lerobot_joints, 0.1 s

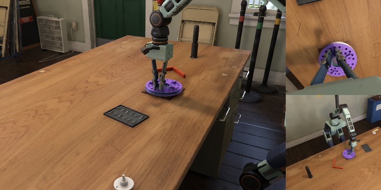R joints 0 47 -8 87 8 48 86, 589 -52 51, 0 0 -100, 99 -12 0, 15. Torso joints 306. Base. Camera 156 946 509, 41 -81 -42, -89 -46 1
{"j1.pos": 0.3, "j2.pos": 46.6, "j3.pos": -7.8, "j4.pos": 86.6, "j5.pos": 8.3, "j6.pos": 47.6, "j7.pos": 86.0, "grip.pos": 11, "t1.pos": 305.6, "forward.pos": 0.0, "left.pos": 0.0, "turn_left.pos": 0.0}

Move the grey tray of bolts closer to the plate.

{"j1.pos": 0.2, "j2.pos": 46.3, "j3.pos": -7.9, "j4.pos": 86.6, "j5.pos": 8.3, "j6.pos": 47.9, "j7.pos": 86.0, "grip.pos": 11, "t1.pos": 305.6, "forward.pos": 0.0, "left.pos": 0.2, "turn_left.pos": 0.0}
